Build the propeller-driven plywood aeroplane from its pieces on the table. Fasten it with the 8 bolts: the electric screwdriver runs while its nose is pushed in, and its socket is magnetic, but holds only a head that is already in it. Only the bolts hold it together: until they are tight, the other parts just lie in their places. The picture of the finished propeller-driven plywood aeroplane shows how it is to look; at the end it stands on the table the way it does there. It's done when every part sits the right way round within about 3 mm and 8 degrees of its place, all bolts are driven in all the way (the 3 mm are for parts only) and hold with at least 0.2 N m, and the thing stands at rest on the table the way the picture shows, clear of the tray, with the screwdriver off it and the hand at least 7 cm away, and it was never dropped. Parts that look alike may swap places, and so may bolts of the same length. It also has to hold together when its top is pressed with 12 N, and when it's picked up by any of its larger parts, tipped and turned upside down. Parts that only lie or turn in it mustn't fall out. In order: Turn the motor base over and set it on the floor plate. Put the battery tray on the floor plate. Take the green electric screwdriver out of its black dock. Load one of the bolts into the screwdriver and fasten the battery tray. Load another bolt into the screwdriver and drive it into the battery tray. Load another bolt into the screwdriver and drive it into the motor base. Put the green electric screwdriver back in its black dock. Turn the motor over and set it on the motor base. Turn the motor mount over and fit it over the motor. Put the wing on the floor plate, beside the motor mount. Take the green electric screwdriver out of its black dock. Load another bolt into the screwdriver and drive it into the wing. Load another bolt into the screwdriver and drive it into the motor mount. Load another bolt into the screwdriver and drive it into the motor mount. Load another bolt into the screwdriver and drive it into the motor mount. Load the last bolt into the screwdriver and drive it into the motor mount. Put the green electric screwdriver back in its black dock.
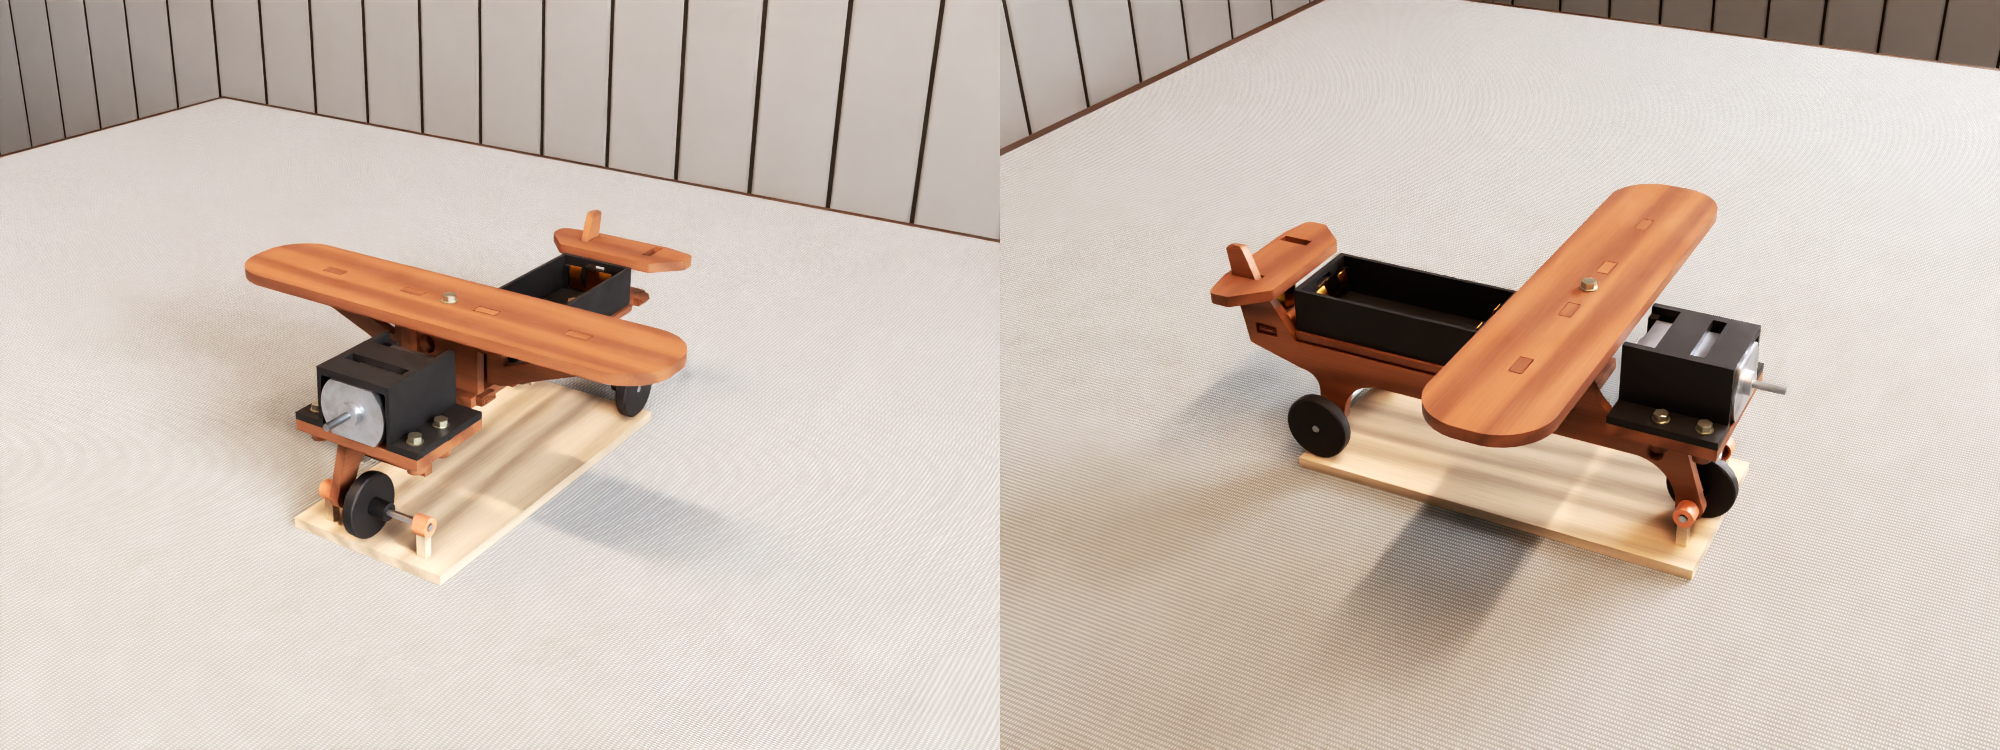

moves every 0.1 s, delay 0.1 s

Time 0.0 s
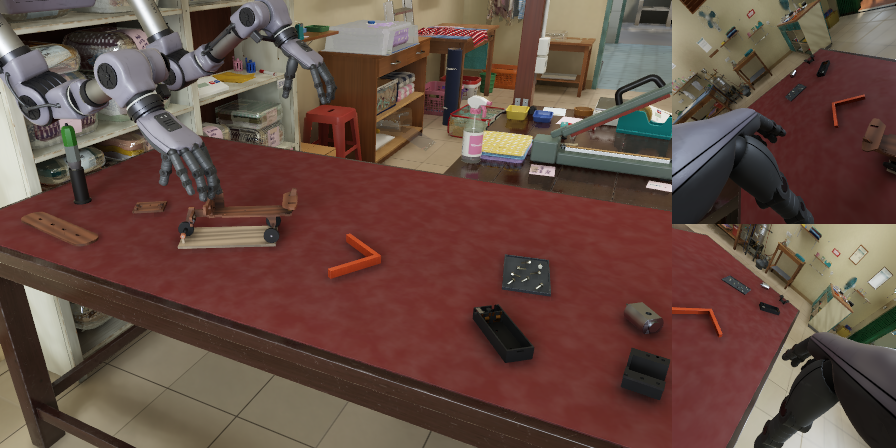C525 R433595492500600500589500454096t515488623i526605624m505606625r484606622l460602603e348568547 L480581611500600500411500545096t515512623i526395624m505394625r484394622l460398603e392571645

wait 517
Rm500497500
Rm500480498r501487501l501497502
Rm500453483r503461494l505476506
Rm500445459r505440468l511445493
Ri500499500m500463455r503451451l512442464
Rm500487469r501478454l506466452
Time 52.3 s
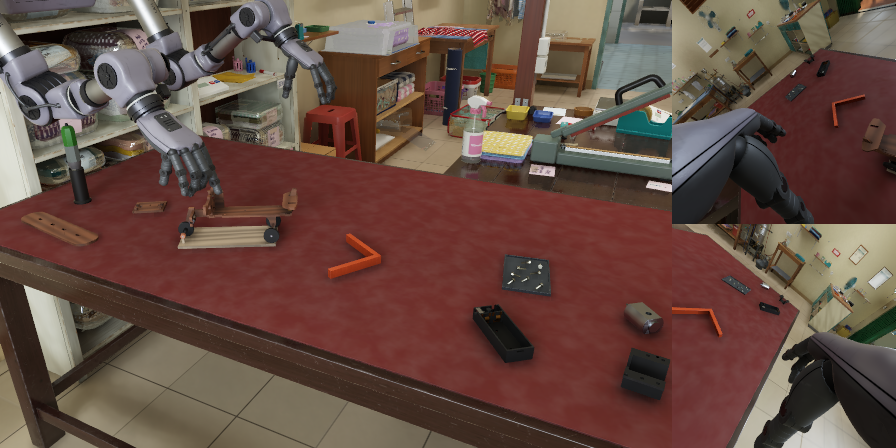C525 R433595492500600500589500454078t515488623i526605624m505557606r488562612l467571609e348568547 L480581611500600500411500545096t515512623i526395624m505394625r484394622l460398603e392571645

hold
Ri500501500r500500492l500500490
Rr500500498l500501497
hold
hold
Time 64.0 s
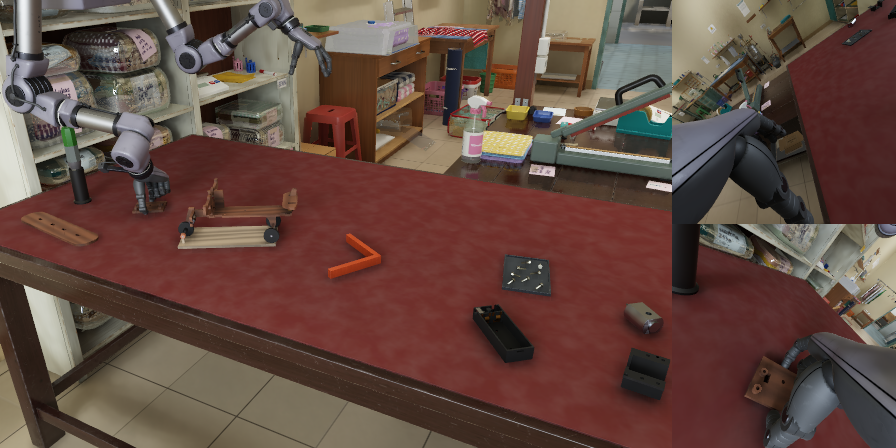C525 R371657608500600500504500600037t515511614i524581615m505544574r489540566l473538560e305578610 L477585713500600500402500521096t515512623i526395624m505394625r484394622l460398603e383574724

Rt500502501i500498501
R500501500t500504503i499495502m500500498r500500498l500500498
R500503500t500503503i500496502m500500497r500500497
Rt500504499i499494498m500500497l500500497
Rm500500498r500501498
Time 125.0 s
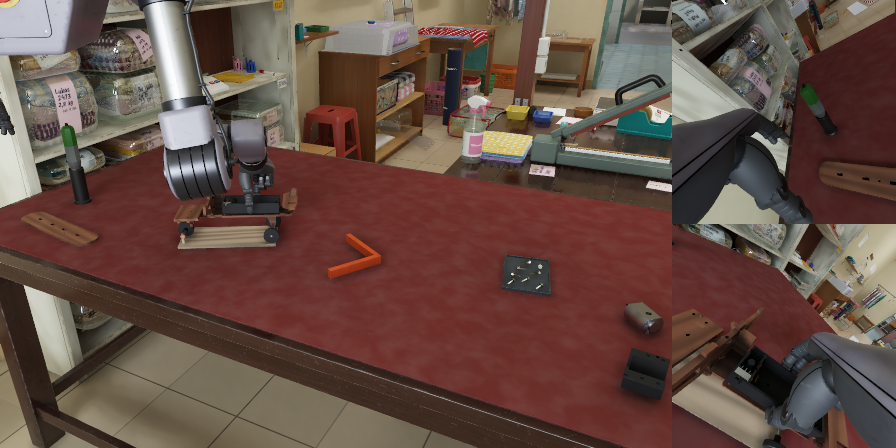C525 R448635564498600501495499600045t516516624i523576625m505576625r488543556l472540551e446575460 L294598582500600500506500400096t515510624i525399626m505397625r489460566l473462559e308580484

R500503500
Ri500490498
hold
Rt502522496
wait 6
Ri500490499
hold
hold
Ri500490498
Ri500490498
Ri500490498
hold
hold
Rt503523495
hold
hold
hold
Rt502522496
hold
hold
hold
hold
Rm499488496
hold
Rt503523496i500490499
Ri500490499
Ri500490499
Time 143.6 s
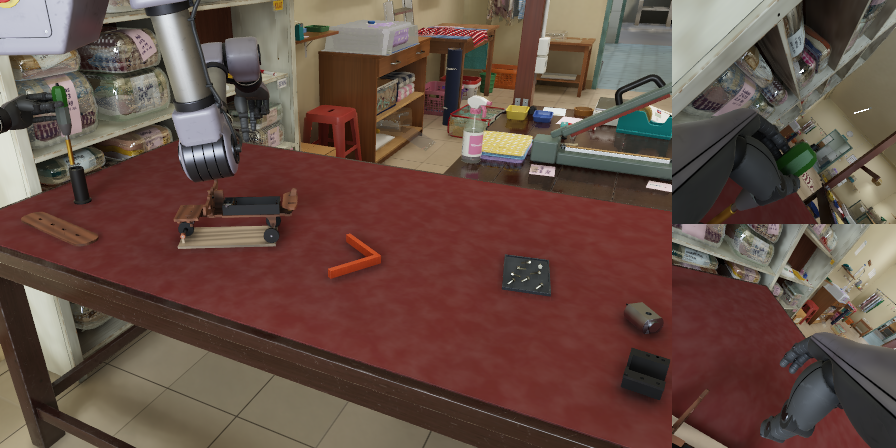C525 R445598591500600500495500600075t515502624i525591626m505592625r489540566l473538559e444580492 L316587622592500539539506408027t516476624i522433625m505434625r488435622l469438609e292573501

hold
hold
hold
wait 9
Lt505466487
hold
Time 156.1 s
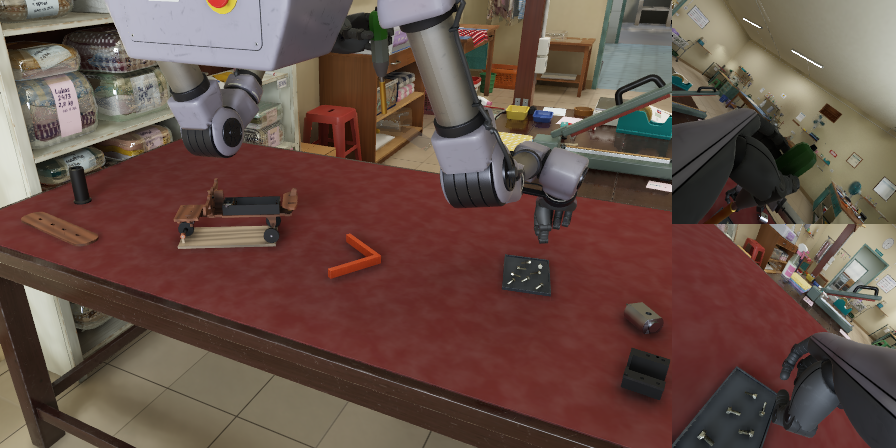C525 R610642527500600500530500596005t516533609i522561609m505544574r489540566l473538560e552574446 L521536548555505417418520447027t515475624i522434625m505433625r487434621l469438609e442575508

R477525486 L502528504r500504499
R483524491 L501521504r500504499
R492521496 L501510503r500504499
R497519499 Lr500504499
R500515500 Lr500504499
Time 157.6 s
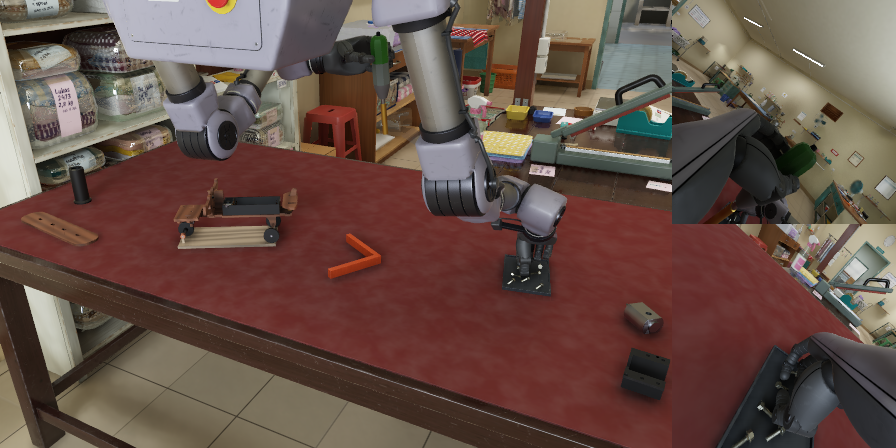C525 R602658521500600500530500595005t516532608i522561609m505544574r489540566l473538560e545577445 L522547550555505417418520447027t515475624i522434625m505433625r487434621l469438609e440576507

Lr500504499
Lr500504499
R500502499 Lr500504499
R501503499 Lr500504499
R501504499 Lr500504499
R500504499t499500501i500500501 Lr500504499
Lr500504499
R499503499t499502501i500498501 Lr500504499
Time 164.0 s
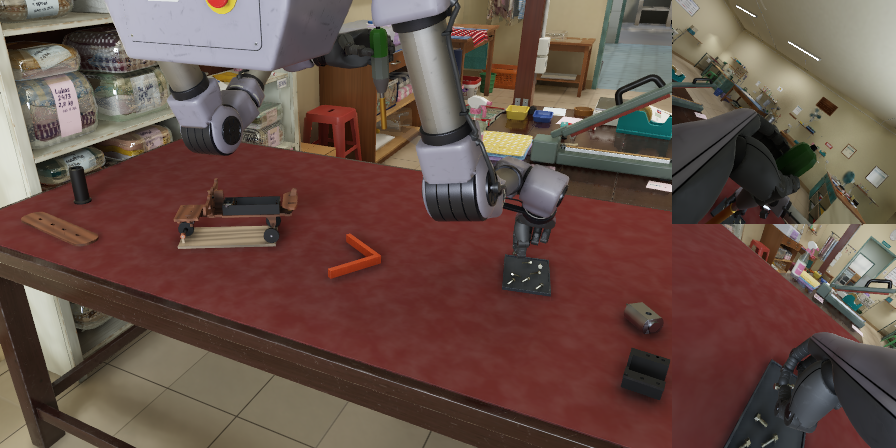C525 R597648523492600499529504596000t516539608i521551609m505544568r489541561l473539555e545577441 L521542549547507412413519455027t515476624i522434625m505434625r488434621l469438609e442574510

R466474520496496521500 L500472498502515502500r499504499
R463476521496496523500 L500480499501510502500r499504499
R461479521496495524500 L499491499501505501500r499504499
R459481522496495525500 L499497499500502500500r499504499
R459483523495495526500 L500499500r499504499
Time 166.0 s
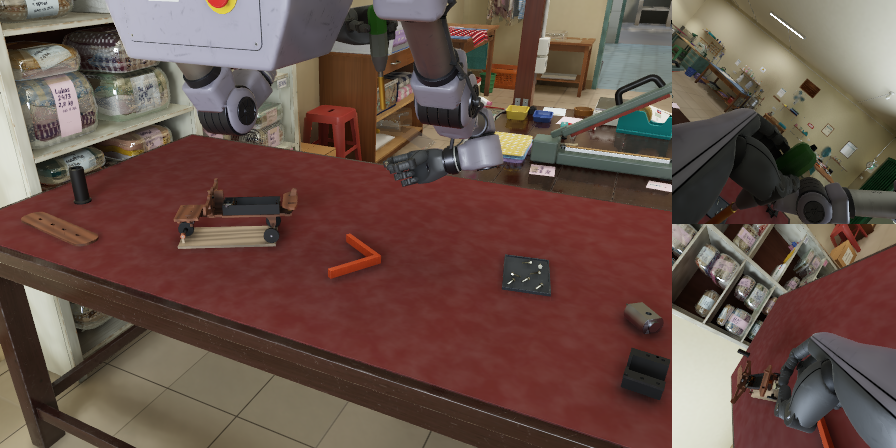C525 R527611557407514467473531591000t516539608i521551609m505544568r489541561l473539555e547555490 L521532547530510405406518472027t515476624i522434625m505434625r488434621l469438609e448568521

Lr499503499
Lr499503499
Lr499503499
Lr499503499
Lr499503499
Lr499503499
Lr499503499
Lr499503499
Lr499503500
Lr499503500
Lr499503499
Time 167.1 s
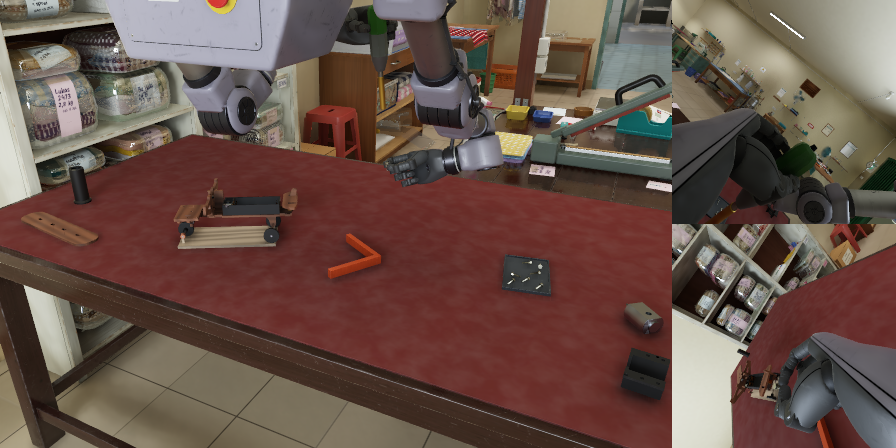C525 R527611557407515468473531591000t516539608i521551609m505544568r489541561l473539555e547555490 L521532547530510405406518472027t515476624i522434625m505434625r488434622l469438609e448568521

Lr499504499
Lr499504499
Lr499503499
Lr499504499
Lr499504499
Lr499503499
Lr499503499
Lr499503499
R501500501501502498500 L501504501500499500500r499503499
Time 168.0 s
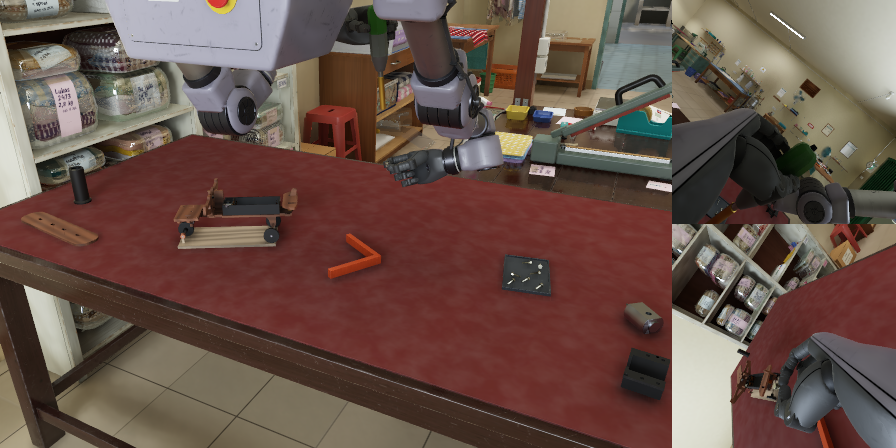C525 R527611557407515468473531591000t516539608i521551609m505544568r489541561l473539555e547555490 L521532547530510405406518472027t515476624i522434625m505434625r488434621l469438609e448568521

R502500500501505495500 L501511502500497499500r499503499
R501500498501509492500 L501519502499494499500r499503499
R501499497502514487500 L501531503499490499500r499503499
R501497498503516486500 L501539505499488498500r499503499
R501493498503514488500i500496497 L501544505499487498500r499503499
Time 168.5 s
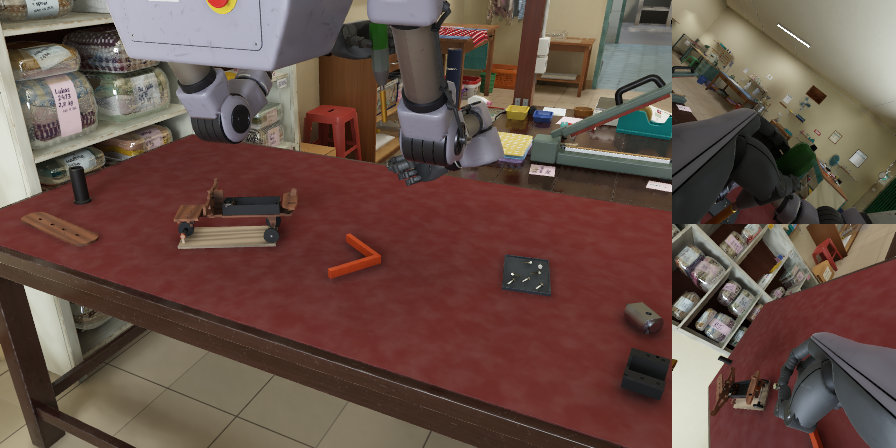C525 R528611557406529482492531595000t516539608i521551609m505544568r489541561l473539555e539567476 L522542549540509409409519463027t515476624i522434625m505434625r488434621l469438609e445571517

R500489499503509492500 L502538504499488498500r499503500
R499485499 L502530503499490499500r499503500
R499486499500502498500 L501519502499493499500r499503499
R499491500 L501509502r499504499
R499497501500500500500 Lr499504499
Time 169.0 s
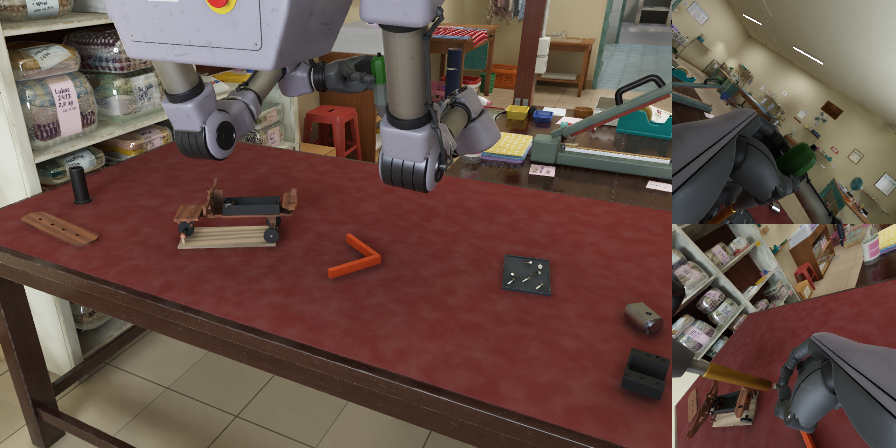C525 R528606557408540494507529595000t516539608i521551609m505544568r489541561l473539555e530574465 L523558551555506416417520447027t515476624i522434625m505434625r488434621l469438609e439576507

R500499500 Lr499503499
L500499500r499504499
Lr499504499
Lr499503499
Lr499503499
Lr499503499
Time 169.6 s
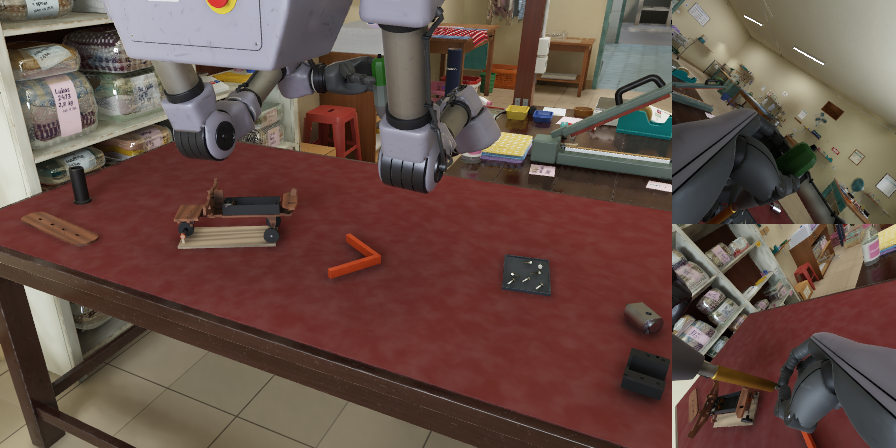C525 R528606556408540494506529596000t516539608i521551609m505544568r489541561l473539555e530574465 L523558551555506416417520447027t515476624i522434625m505434625r488434621l469438609e439576507

Lr499503499
Lr499503499
Rt502503499 Lr499503499
Lr499503499
Lr499503500
Lr499503500
Rt501503499 Lr499503499
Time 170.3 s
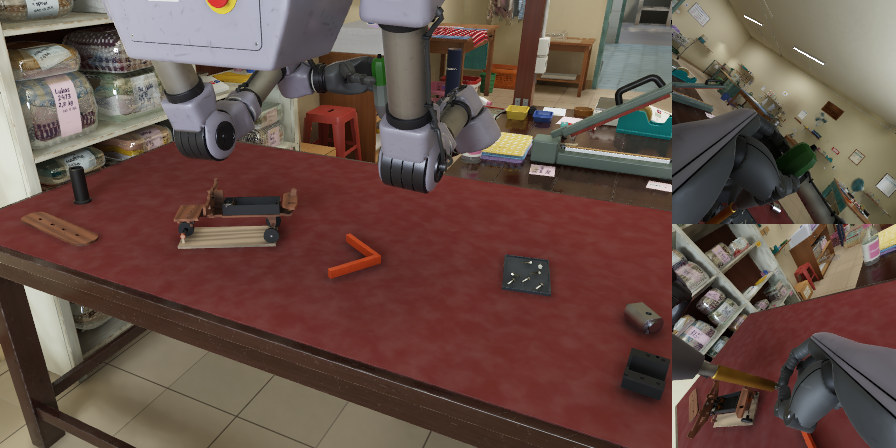C525 R528606556408540494506529596000t516539608i521551609m505544568r489541561l473539555e530574465 L523558551555506416417520448027t515476624i522434625m505434625r488434622l469438609e439576507

Lr499504499
Lr499504499
Lr499503499
Lr499504499
Lr499504499
Lr499503499
Lr499503499
Lr499503499
Lr499503499
Lr499503499
Lr499503499
Lr499503499
Lr499503500
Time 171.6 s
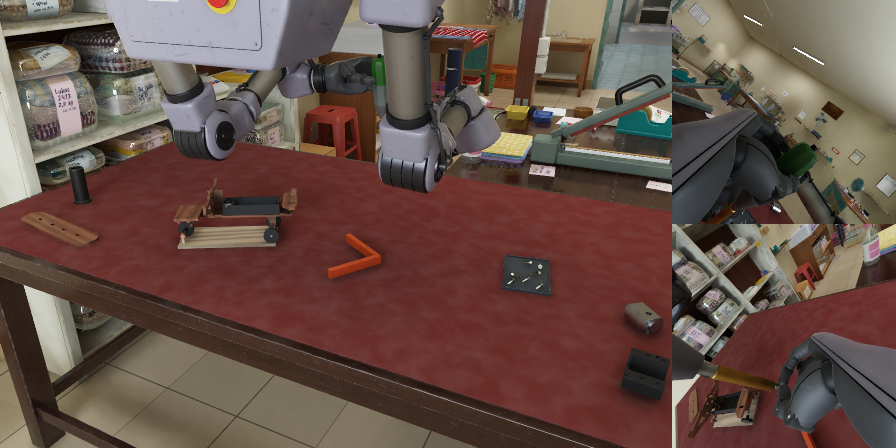C525 R528606556408540494506529596000t516539608i521551609m505544568r489541561l473539555e530574465 L523558551555506416417520448027t515476624i522434625m505434625r488434621l469438609e439576507

Lr499503500
Lr499503499
Lr499504499
Lr499504499
Lr499503499
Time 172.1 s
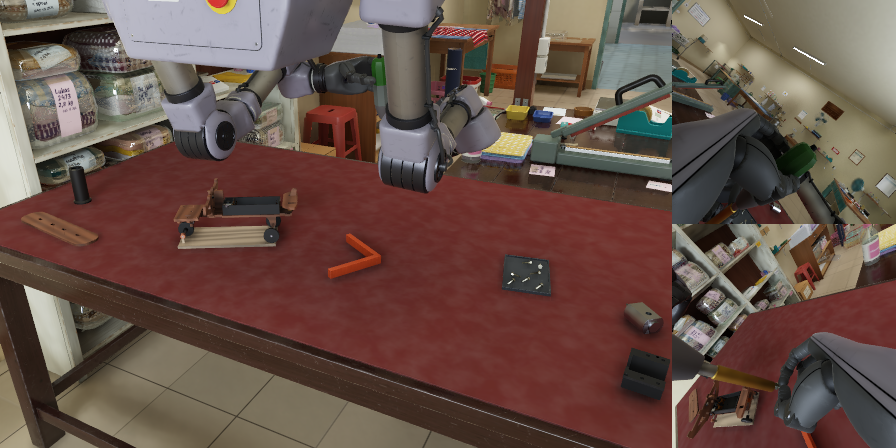C525 R528606556408540494506529596000t516539608i521551609m505544568r489541561l473539555e530574465 L523558551555506416417520448027t515476624i522434625m505434625r488434621l469438609e439576507

Lr499504499
Lr499503499
Lr499503499
Lr499503499
Lr499503499
Lr499503499
Lr499503499
Lr499503499
Lr499503500
Lr499503500
Lr499503499
Lr499504499
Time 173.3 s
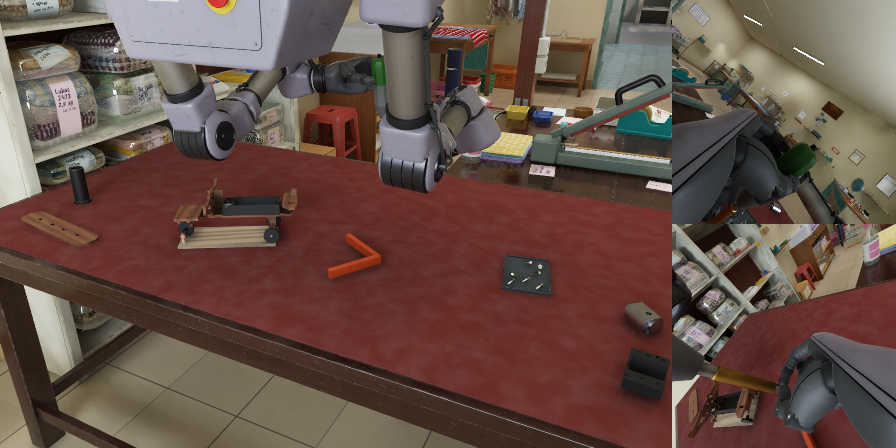C525 R528606556408540494506529596000t516539608i521551609m505544568r489541561l473539555e530574465 L523558551555506416417520448027t515476624i522434625m505434625r488434622l469438609e439576507

Lr499504499
Lr499503499
Lr499504499
Lr499503499
Lr499503499
Lr499503499
Lr499503499
Lr499503499
Lr499503499
Lr499503499
Lr499503500
Lr499503500
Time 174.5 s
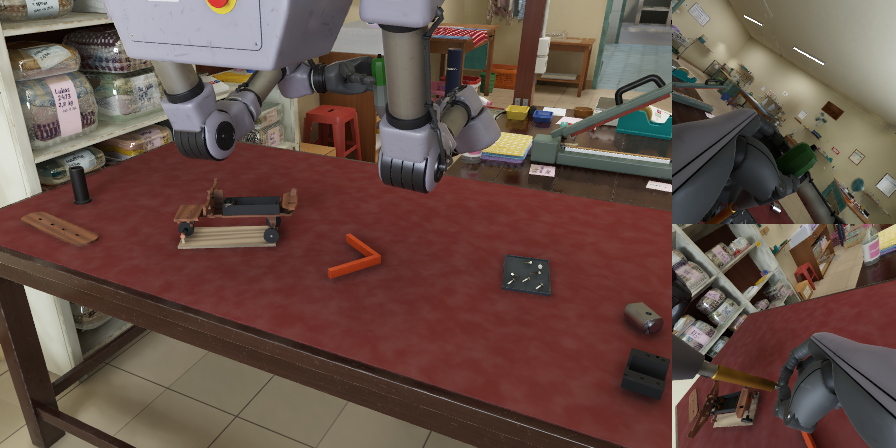C525 R528606556408540494506529596000t516539608i521551609m505544568r489541561l473539555e530574465 L523558551555506416417520448027t515476624i522434625m505434625r487434621l469438609e439576507

Lr499503499
Lr499504499
Lr499504499
Lm500507498r499503499
Lr499504499
Lr499504499
Lr499503499
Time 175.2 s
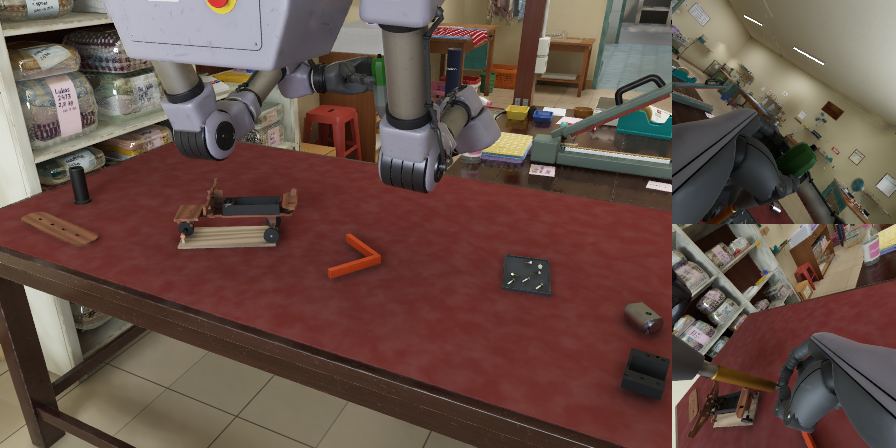C525 R528606556408540494506529596000t516539608i521551609m505544568r489541561l473539555e530574465 L523558551555506416417520448027t515476624i522434625m505434625r488434621l469438609e439576507

Lm500508497r499503499
Lr499503499
Lr499503499
Lr499503499
Lr499503499
Lr499503499
R499500500500498500500 Lr499503499
R498499500501496500500 Lr499503500
R498497500501496500500 Lr499503500
R499497500 Lr499503499
R500498500 Lr499504499
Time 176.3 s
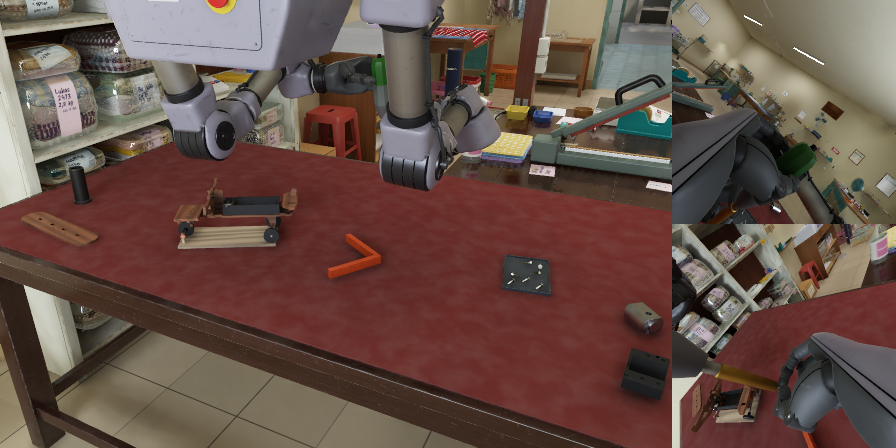C525 R528605556409540491502528596000t516539608i521551609m505544568r489541561l473539555e531574467 L523558551555506416417520447027t515476624i522434625m505434625r488434622l469438609e439576507

R502499500 Lr499504499
R503500501499500501500 Lr499503499
R503500501499500503500 Lr499504499
R501500500499499508500 Lr499504499
R499501499499498514500 Lr499503499
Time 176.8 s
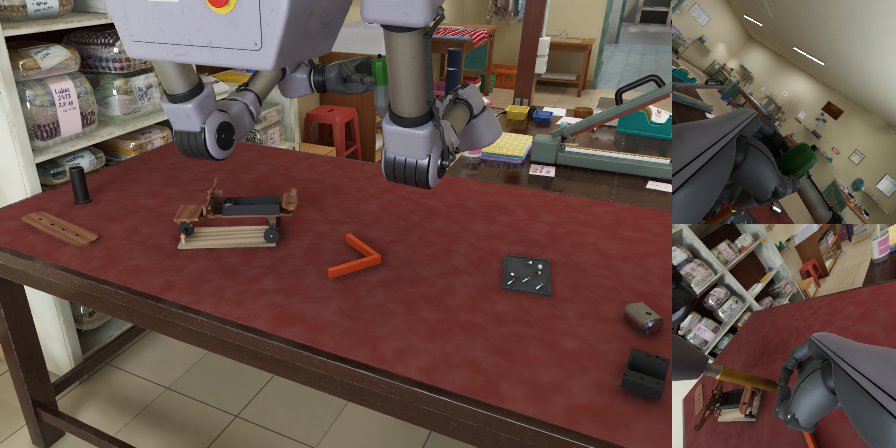C525 R528605556408537490501529596000t516539608i521551609m505544568r489541561l473539555e533573467 L523558551555506416417520448027t515476624i522434625m505434625r488434622l469438609e439576507

R498502500498498518500 Lr499503499
R497502500498498518500 Lr499503499
R498501500498498515500 Lr499503499
R498500500499499511500 Lr499503499
R499499500499500506500 Lr499503500
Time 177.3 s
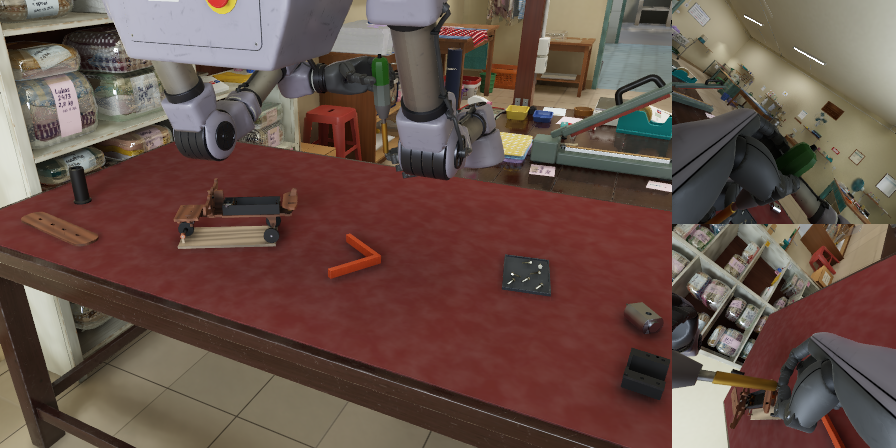C525 R527604556402510486489531595000t516539608i521551609m505544568r489541561l473539555e540570471 L523558551555506416417520447027t515476624i522434625m505434625r488434621l469438609e439576507

R499501500500500503500 Lr499503500
R500501500 Lr499503499
R500501500500500500500 Lr499504499
Lr499504499
Lr499503499
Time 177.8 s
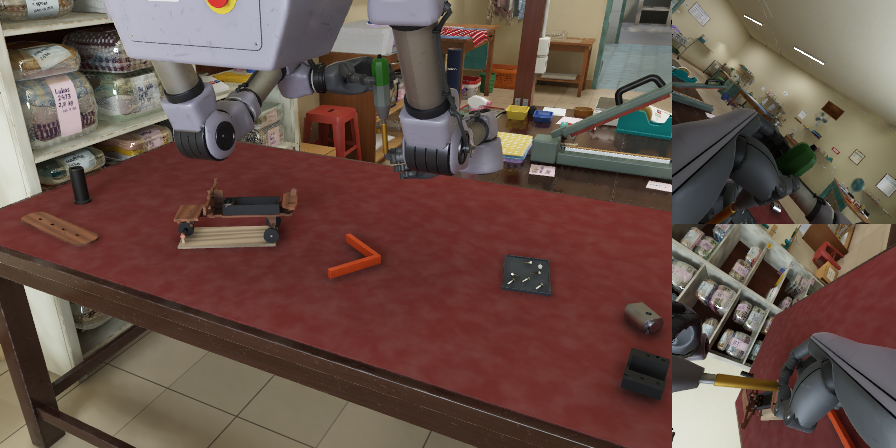C525 R526604556401506486488531594000t516539608i521551609m505544568r489541561l473539555e540570471 L523558551555506416417520447027t515476624i522434625m505434625r488434622l469438609e439576507

Rt500503499 Lr499503499
Lr499503499
Lr499503499
Lr499503499
Lr499503499
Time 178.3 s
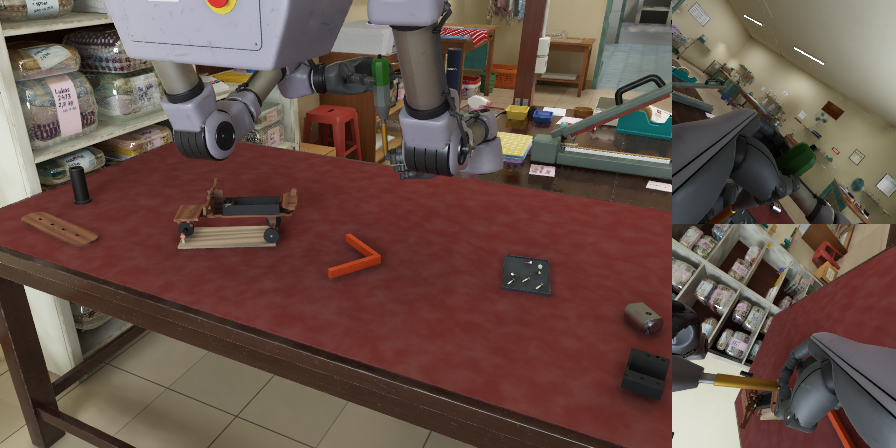C525 R526604556401506486488531594000t516539608i521551609m505544568r489541561l473539555e540570471 L523558551555506416417520447027t515476624i522434625m505434625r488434621l469438609e439576507

Lr499503500
Lr499503500
Lr499503499
Lr499504499
Lr499504499
Lr499503499
Lr499503499
Lr499503499
Lr499503499
Lr499503499
Lr499503499
Lr499503499
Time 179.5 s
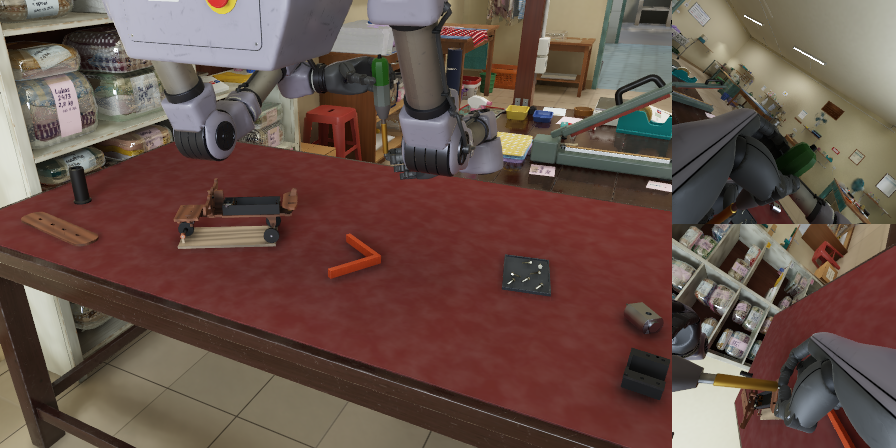C525 R526604556401506486488531594000t516539608i521551609m505544568r489541561l473539555e540570471 L523558551555506416417520447027t515476624i522434625m505434625r488434622l469438609e439576507

Lr499503500
Lr499503500
Rt501503499 Lr499503499
Lr499504499
Lr499504499
Lr499503499
Lr499503499
Lr499503499
Lr499503499
Lr499503499
Lr499503499
Lr499503499
Lr499503499
Lr499503500
Lr499503500
Lr499503499
Lr499504499
Lr499504499
Lr499503499
Lr499503499
Lr499503499
Lr499503499
Lr499503499
Lr499503499
Lr499503499
Lr499503499
Lr499503500
Lr499503500
Lr499503499
Lr499504499
Lr499504499
Lr499503499
Lr499503499
Lr499503499
Lr499503499
Lr499503499
Lr499503499
Lr499503499
Lr499503499
Lr499503500
Lr499503500
Lr499503499
Lr499504499
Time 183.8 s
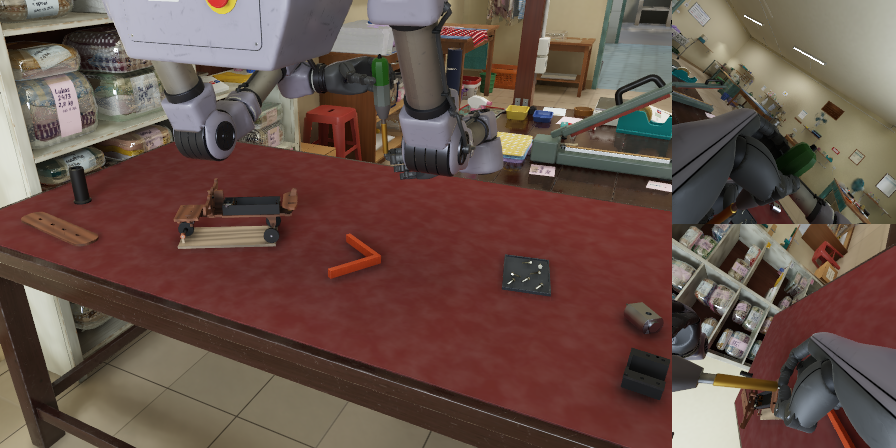C525 R526604556401506486488531594000t516539608i521551609m505544568r489541561l473539555e540570471 L523558551555506416417520447027t515476624i522434625m505434625r488434622l469438609e439576507

Lr499504499
Lr499503499
Lr499503499
Lr499503499
Lr499503499
Lr499503499
Lr499503499
Lr499503499
Lr499503499
Lr499503499
Ri500496498 Lr499503500
Rt501501500i500498499 Lr499503500
Rt500499500i500501500 Lr499503499
Lr499504499
Rt500499500i500501500 Lr499504499
Rt500499500i500501500 Lr499503499
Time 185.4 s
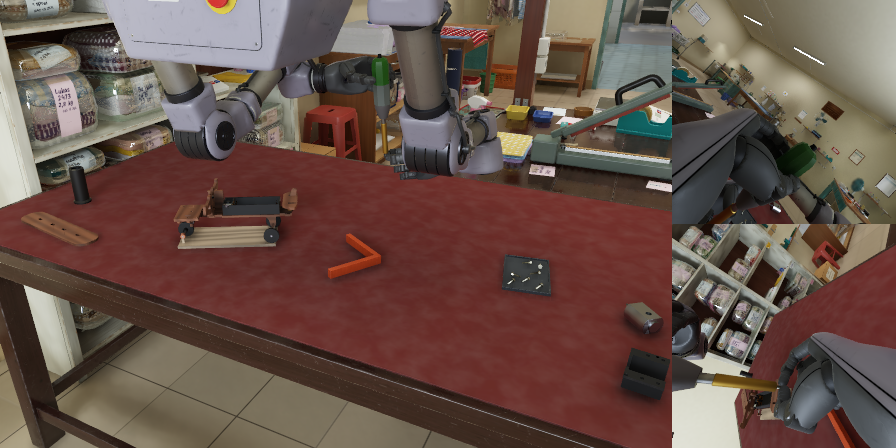C525 R526604556401506486488531594000t516538608i521552609m505544568r489541561l473539555e540570471 L523558551555506416417520447027t515476624i522434625m505434625r488434622l469438609e439576507

Rt500498500i500502500 Lr499503499
Rt500495500i501506500m500500501r500500501 Lr499503499
Rt500495500i501508500m500500503r500499503l500499502 Lr499503499
Rm500500504r500499504l500499503 Lr499503499
Rt500499500m500500504l500499503 Lr499503499
Rm500500503r500500502l500500502 Lr499503499
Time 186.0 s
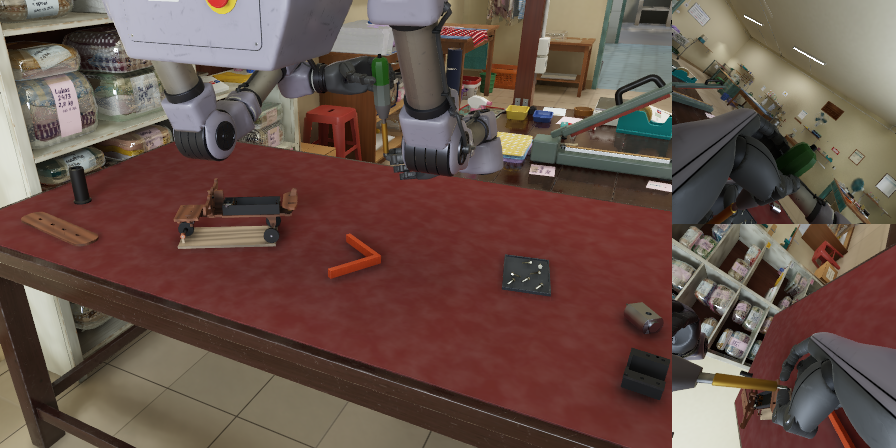C525 R526604556401506486488531594005t516532608i522560609m505544572r489540564l473538557e540570471 L523558551555506416417520448027t515476624i522434625m505434625r488434621l469438609e439576507

Rl500500502 Lr499503499
R504504501l500500501 L500498500r499503499
R511510502 L499495499r499503499
R517516501501500500500 L496496497499500501500r499503500
R521520498502499499500t500499500i500501500 L492502494498500502500r499503500
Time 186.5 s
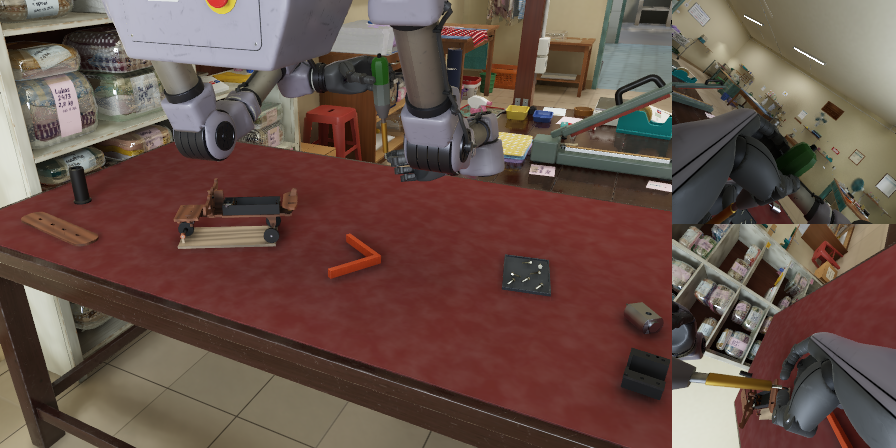C525 R529607556401505485488530594005t516532608i522561609m505544574r489540566l473538559e544567475 L522557551555506416417520447027t515476624i522434625m505434625r488434621l469438609e439576507

R517516496506497497500t500496500i501504500 L487511489496500503500r499503499
R511506496511494494500t500492501i501507501 L482519484495500504500r499504499
R505497498517491491500t500490500i501510500 L478524482494500504500r499504499
R501492498522488488500t500490500i501511500 L476526482493500505500r499504499
R498491499526486487500t500489502i501511502 L480522485494500504500r499504499
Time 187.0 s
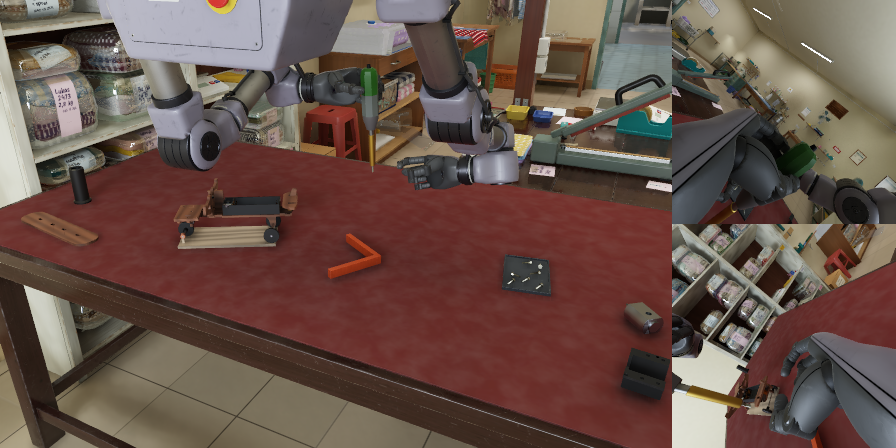C525 R535611554404518478480514597019t516523608i523570610m505544574r489540566l473538559e551559483 L514565544555502416417510446027t515476624i522434625m505434625r488434622l469438609e429579498

R498493499527485487500t500489507i501510507 L486516488496500503500r499504499
R498495500527485487500t499489511i500507509 L492509493r499504499
R499498499527486487500t500489512i501510512 L497503497r499504499
R498500498527485487500t500490509i501511509 Lr499504499
R498501497527485487500t500489505i501511505 Lr499504499
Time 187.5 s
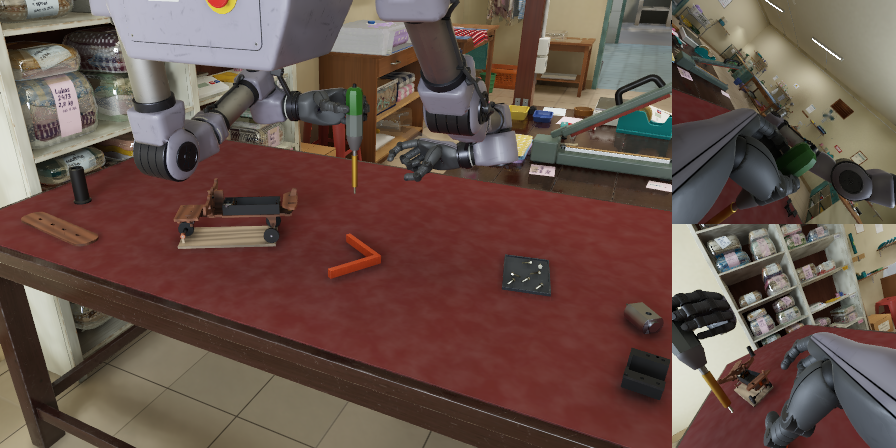C525 R535610553419551472455476586046t515505622i524588623m505544574r489540566l473538559e549558486 L509571539555500416416505445027t515476624i522434625m505434625r488434622l469438609e424580494

R497501498527485487500t500490501i501510501 Lr499504499
R497503496527486487500t500490500i501509500 Lr499504499
R497505496528486487500t500491498i501508499 Lr499504499
R497509495527485487500 Lr499504499
R497511496526486487500 Lr499504499
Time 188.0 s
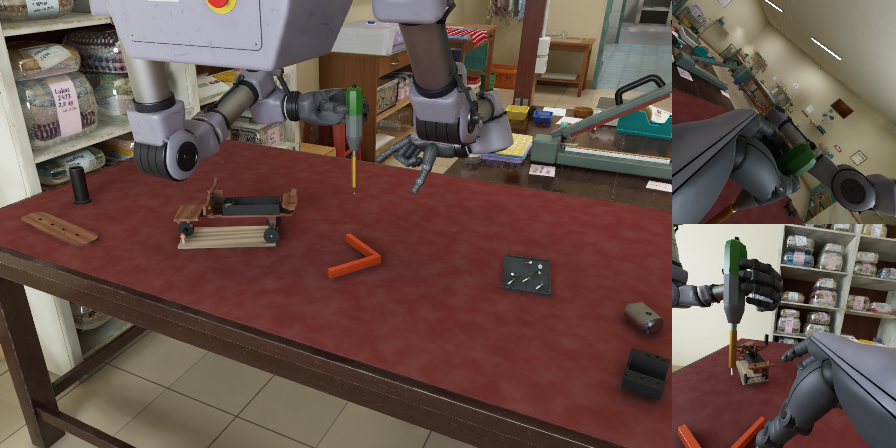C525 R535613552438577484431456557068t515491624i526603625m505544574r489540566l473538559e545561483 L509571539555500416416505445027t515476624i522434625m505434625r488434622l469438609e424580494

R497513496526486487500 Lr499504499
R499513496521488489500 Lr499504499
R500512498516491492500 L500499500499500500500r499504499
R500507499510495495500 Lr499504499
R500503500 Lr499504499
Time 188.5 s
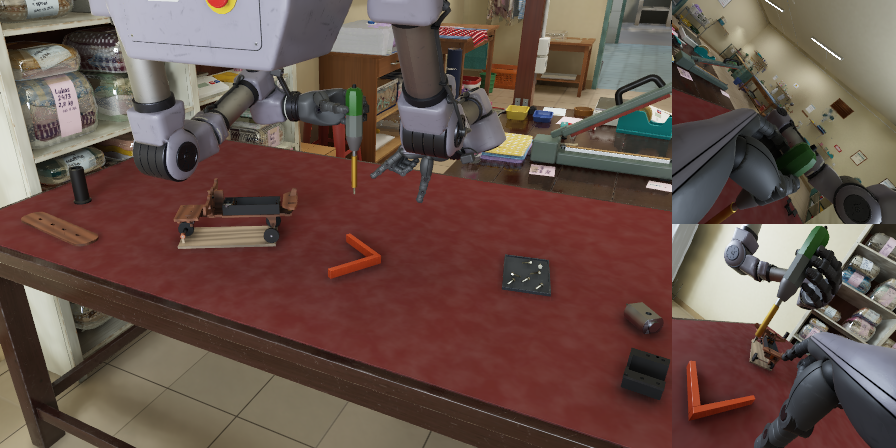C525 R534619551456590506413456522072t515488623i526605625m505544574r489540566l473538559e540565480 L509571539555500416416505445027t515476624i522434625m505434625r488434622l469438609e424580494

Lr499504499
Lr499504499
Lr499504499
Lr499504499
Lr499504499 B500500501
Lr499504499 B501499505
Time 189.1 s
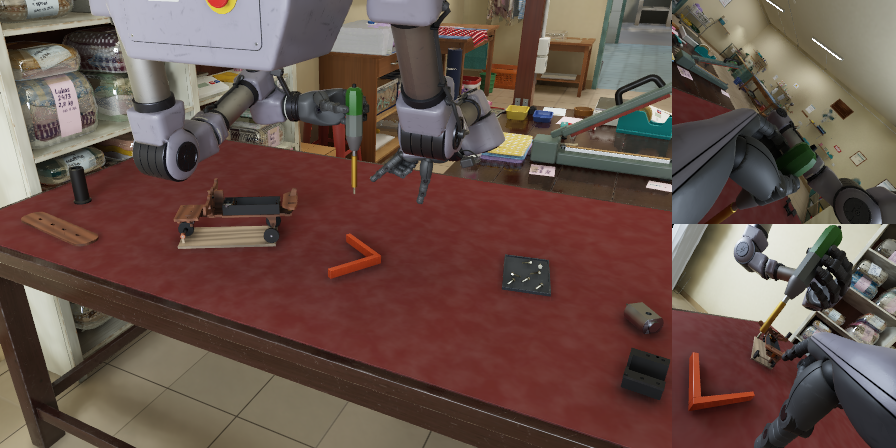C525 R534620551457590509412456519072t515488623i526605625m505544574r489540566l473538559e539566479 L509571539555500416416504445027t515476624i522434625m505434625r488434622l469438609e424580494

Lr499504499 B503496514
Lr499504499 B504494525
Lr499504499 B506491535
Lr499504499 B508489544
Lr499504499 B510487552
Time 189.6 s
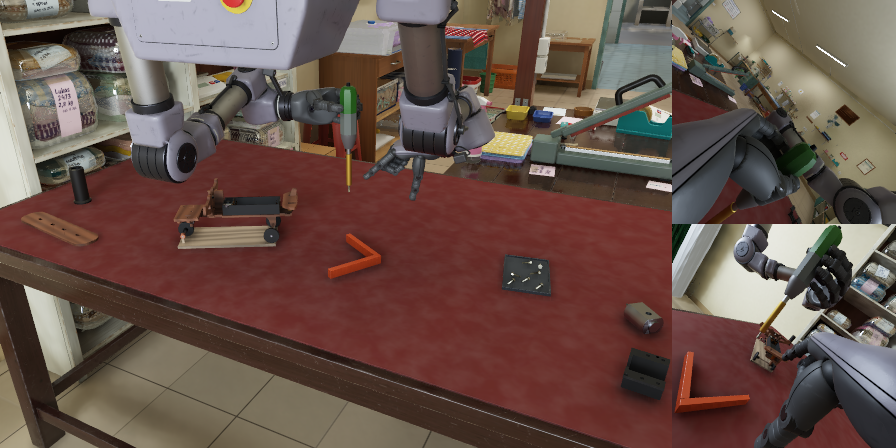C525 R529620558457590505411456510072t515488623i526605625m505544574r489540566l473538559e540566487 L504571544562500422422504438027t515476624i522434625m505434625r488434622l469438609e424580491

Lr499504499 B512485561
Lr499504499 B513483568
Lr499504499 B514482574
Lr499504499 B515481579
Lr499504499 B515480581
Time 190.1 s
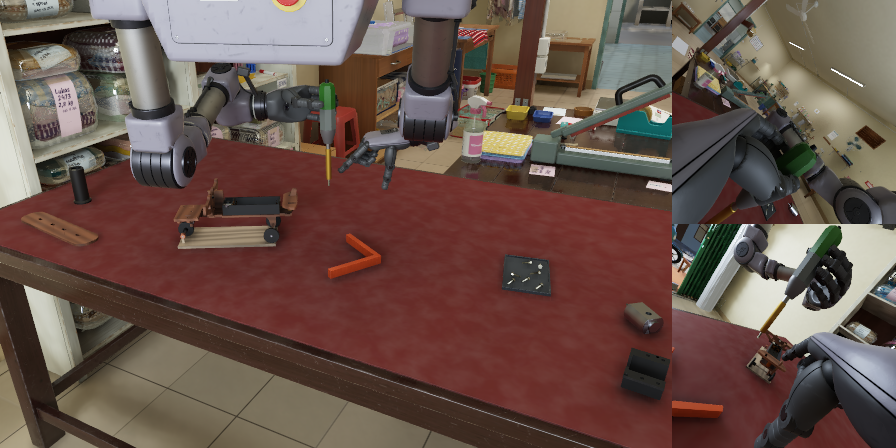C525 R514620571457590495410457491072t515488623i526605625m505544574r489540566l473538559e540566502 L493571552578500437437504422027t515476624i522434625m505434625r488434622l469438609e425580484

Lr499504499 B516479584
Lr499504499 B516479585
Lr499504499 B517479587
Lr499504499 B516480585
Lr499504499 B516481582
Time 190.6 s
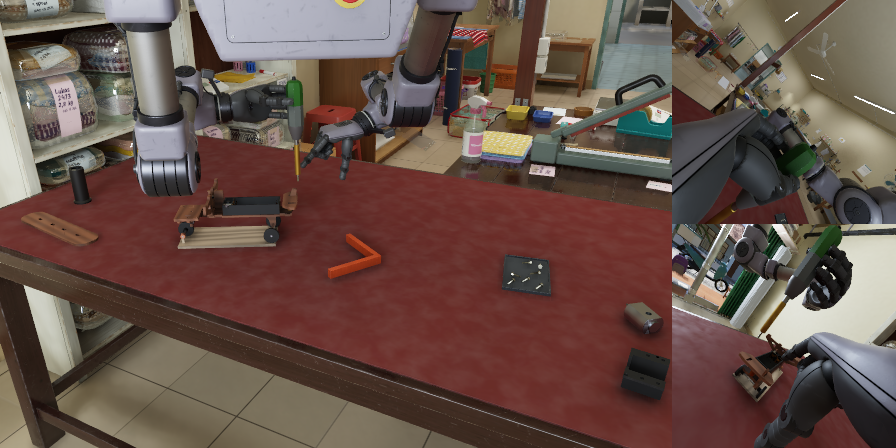C525 R486620584461590481418456462072t515488623i526605625m505544574r489540566l473538559e533566530 L472571559594500466466504406027t515476624i522434625m505434625r488434622l469438609e432580472

Lr499504499 B515481579
Lt505466488r499504499 B514481575
Lr499504499 B513483569
Lr499504499 B512485562
Lr499504499 B510487555
